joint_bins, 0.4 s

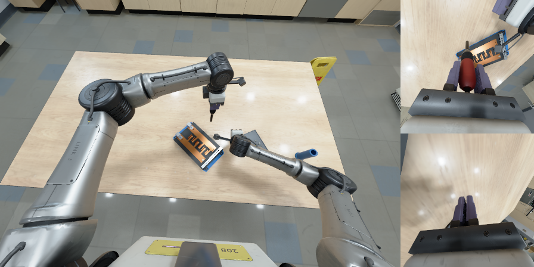R joints 39 39 -75 111 12 -79 -19, 479 -170 51, 58 -8 -81, 82 6 58, 3. L joints 82 9 -86 81 82 -92 -9, 543 -37 257, 0 0 -100, -99 -16 0, 30. Torso joints 375. Base. Camera 216 3 738, 36 2 -93, 5 -100 0

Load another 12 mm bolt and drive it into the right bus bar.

159 88 82 104 101 96 59 0 128 128 128 128 128 128 128 0 128 128 128 128
